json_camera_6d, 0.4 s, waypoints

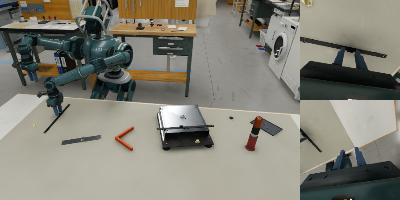R -784 -137 1458, 1 85 53, -91 -21 36, 30. L -587 79 1389, 2 85 53, 16 -53 83, 32. Base. Camera 822, -2 -85 -53
{"right": {"position": [-0.784, -0.137, 1.458], "rotation": [-0.413, 0.491, -0.767, -0.910, -0.209, 0.357], "gripper": 0.030}, "left": {"position": [-0.587, 0.079, 1.389], "rotation": [-0.986, -0.073, 0.149, 0.165, -0.526, 0.834], "gripper": 0.032}, "base": [0.000, 0.000, 0.000]}

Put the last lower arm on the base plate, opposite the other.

{"right": {"position": [-0.784, -0.137, 1.458], "rotation": [-0.413, 0.491, -0.767, -0.910, -0.209, 0.357], "gripper": 0.030}, "left": {"position": [-0.586, 0.085, 1.395], "rotation": [-0.986, -0.074, 0.149, 0.166, -0.526, 0.834], "gripper": 0.032}, "base": [0.000, 0.000, 0.000]}
